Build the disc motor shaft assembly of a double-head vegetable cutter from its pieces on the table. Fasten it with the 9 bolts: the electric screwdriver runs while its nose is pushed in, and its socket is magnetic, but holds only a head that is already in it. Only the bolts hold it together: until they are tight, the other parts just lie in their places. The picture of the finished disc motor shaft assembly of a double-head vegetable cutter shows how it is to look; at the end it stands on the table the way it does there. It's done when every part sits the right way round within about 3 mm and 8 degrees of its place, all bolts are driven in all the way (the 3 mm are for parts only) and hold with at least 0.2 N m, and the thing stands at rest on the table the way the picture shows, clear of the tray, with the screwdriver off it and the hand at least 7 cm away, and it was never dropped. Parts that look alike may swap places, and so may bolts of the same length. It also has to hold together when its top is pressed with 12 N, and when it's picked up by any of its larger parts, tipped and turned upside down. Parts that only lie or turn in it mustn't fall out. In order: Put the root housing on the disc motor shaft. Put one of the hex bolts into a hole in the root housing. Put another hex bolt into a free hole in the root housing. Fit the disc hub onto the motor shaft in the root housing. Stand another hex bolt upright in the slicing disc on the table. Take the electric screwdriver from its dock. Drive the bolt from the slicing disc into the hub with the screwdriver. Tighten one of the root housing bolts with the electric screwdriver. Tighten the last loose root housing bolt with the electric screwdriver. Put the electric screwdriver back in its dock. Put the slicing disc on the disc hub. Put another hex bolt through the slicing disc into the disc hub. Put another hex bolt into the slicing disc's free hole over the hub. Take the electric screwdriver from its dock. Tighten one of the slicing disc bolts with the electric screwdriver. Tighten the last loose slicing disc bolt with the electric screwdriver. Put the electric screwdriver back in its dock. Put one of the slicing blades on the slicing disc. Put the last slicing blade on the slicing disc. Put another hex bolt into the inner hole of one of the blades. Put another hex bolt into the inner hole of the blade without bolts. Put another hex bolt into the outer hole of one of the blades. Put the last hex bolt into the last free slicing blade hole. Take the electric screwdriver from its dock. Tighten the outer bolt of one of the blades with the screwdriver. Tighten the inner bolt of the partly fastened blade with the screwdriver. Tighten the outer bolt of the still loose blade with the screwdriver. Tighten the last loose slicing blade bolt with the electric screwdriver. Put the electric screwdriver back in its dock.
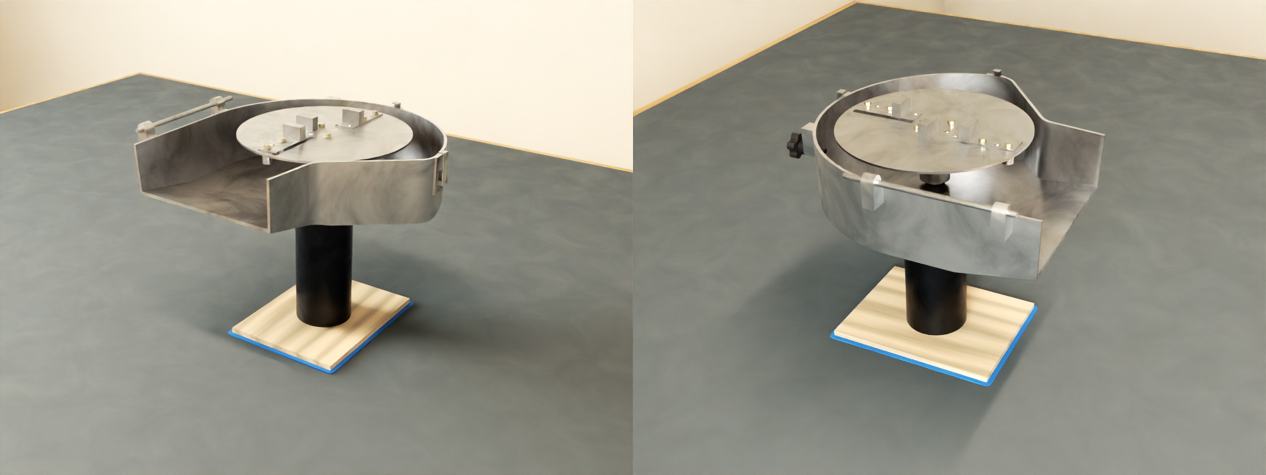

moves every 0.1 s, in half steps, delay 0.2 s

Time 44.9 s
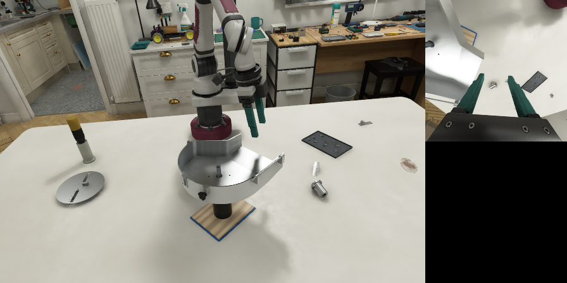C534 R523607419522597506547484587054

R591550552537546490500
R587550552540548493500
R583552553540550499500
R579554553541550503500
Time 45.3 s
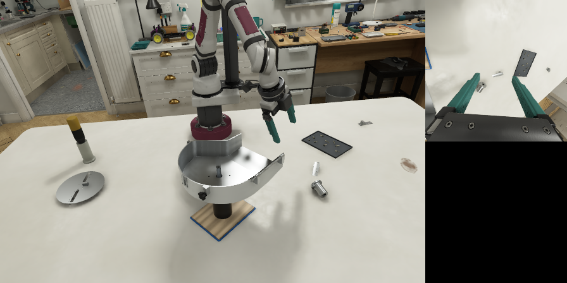C534 R545618430534592520570461560074

R573554554539550506500
R568554552539550508505
R566556551539550510500
R564554549536548512500
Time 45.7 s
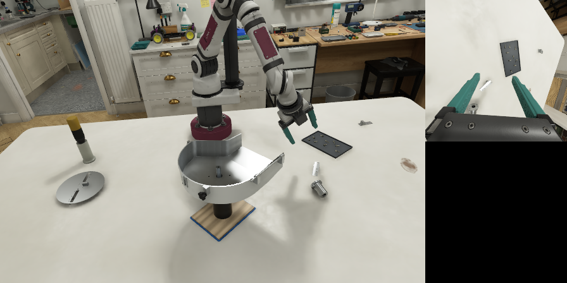C534 R563629442541585532586452517074

R562548547532544512497
R553538540525538511500
R542526529517528508500
R528516519511518505500
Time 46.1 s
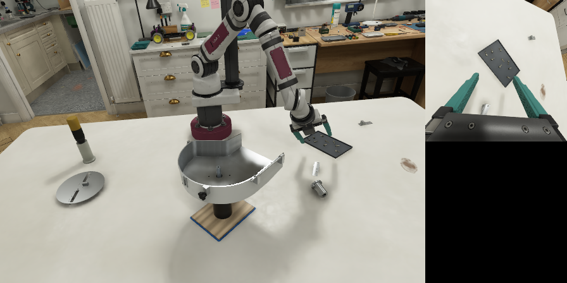C534 R578639453546580539589462474079

hold
hold
R500500500
hold
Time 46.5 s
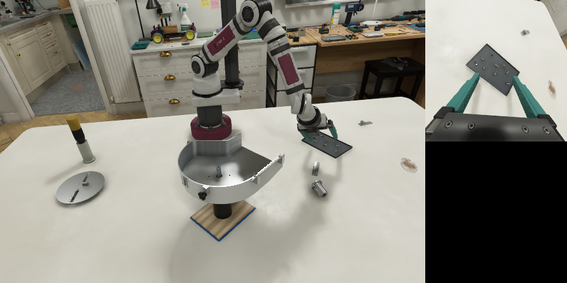C534 R584643457548579539586469459076

hold
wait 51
R502492498498498498500
R501478494494496497500
R500472484481488496500
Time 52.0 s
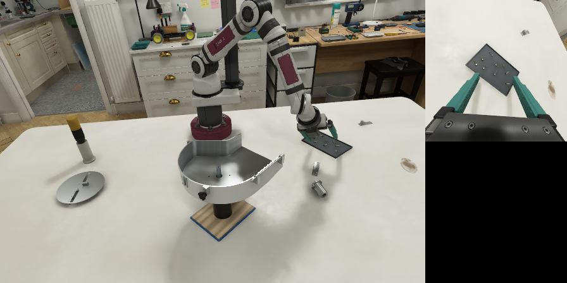C534 R584643457548578539585468459076

R501474472469478492500
R500476464459472491500
R499476460453470491494
R499476458451468492500
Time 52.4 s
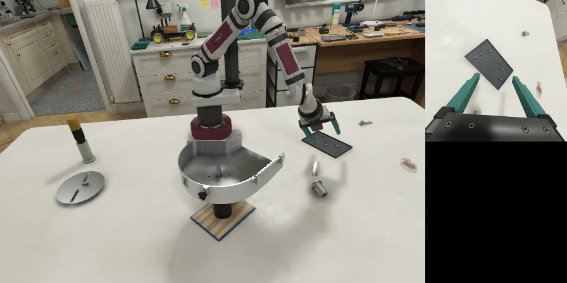C534 R584638452548582531588458476076

R499476458449466494488
R499478458449464496500
R499478456449464498494
R499480456450464500500
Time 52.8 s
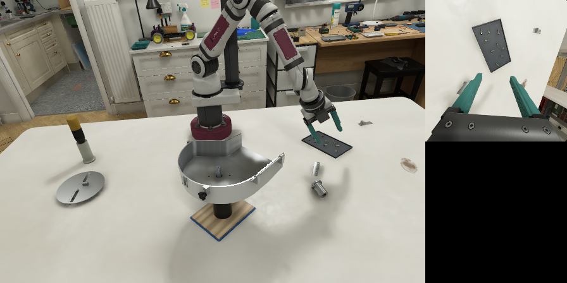C534 R583633443547587510586451516064

R497482458450464502494
R497484458450464504500
R497484460452464506495
R498484462453464507500
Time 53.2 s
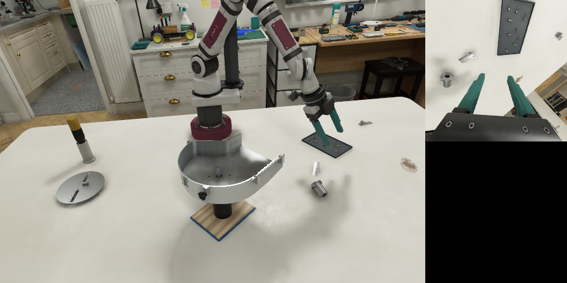C534 R582629433547588490576465556052

R498486462451464510494
R498488464451464512500
R500490468453464513500
R499492478467474510500
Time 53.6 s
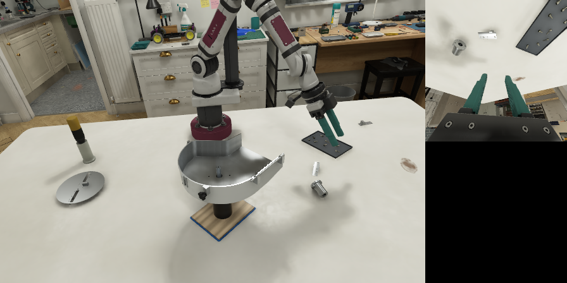C534 R582626424547584472557496582041

R499498490484488504500
hold
R500502498496498500494
R501500494490492503500
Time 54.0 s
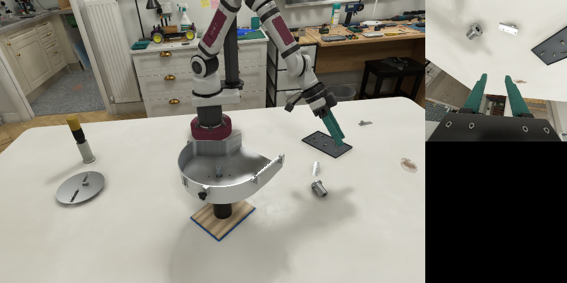C534 R581625419548580463542516589041

R501498490485486508500
R501496490483486508500
R501496490481486508500
R501496488475482513494
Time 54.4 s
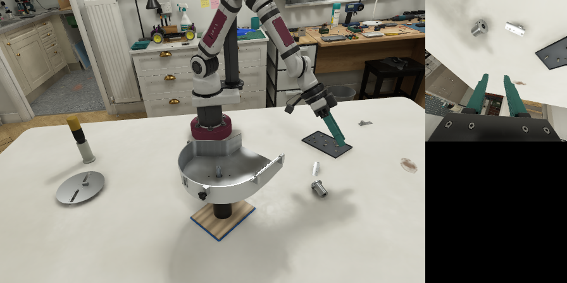C534 R582625417549578460535524591035

R502496484464472518500
R504498481458464521494
R508500483456462521500
R509502487456462521497
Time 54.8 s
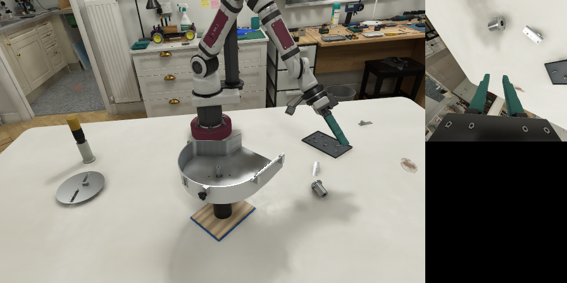C534 R582624414548573452515547587024

R509502491458464523500
R509504495459464525500
R510508499459464525500
R512510503459462525500
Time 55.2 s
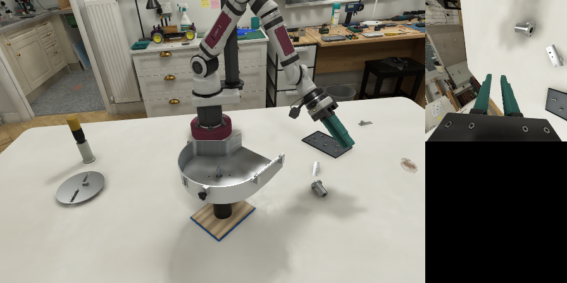C534 R584623410551565444481572566020

R513512507459462525500
R513514511459462525500
R514518515461462527500
R514520518461462527500
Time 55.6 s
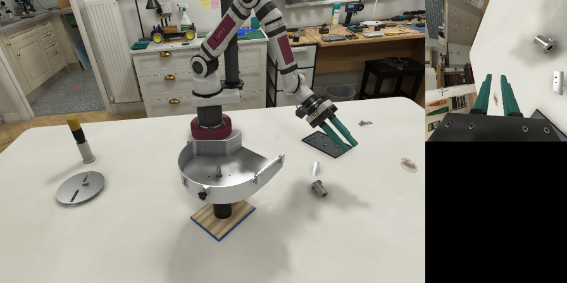C534 R587625410556557440451581531020

R515520524461462525500
R513522529460462523500
R512524533460462523500
R512528537461460525500
